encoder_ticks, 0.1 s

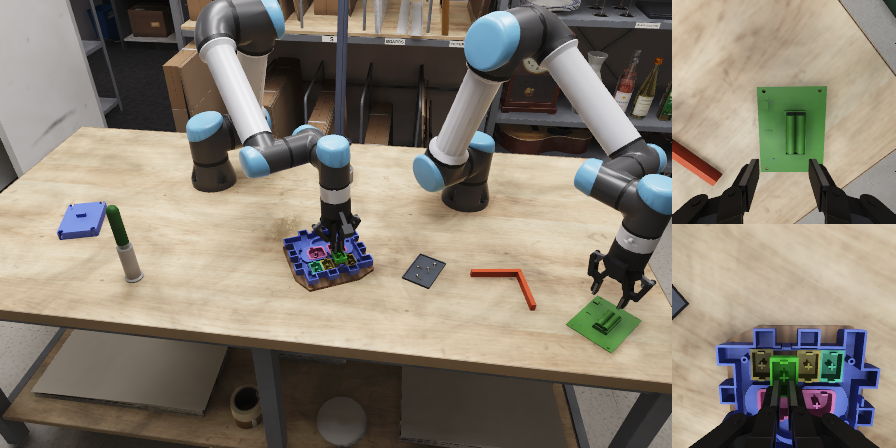R joints 38 24 101 126 89 11, 442 57 86, -1 3 -100, 46 -89 -3, 7. L joints -43 18 107 124 90 94, 558 697 103, -1 -2 -100, 68 73 -2, 52. Camera 1449 199 917, -79 -11 -60, -14 99 0
2483,2322,3199,3477,3059,2173,7,1558,2255,3260,3462,3069,3119,52

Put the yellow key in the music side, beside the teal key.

2483,2322,3199,3476,3059,2173,0,1549,2292,3252,3495,3075,3114,52
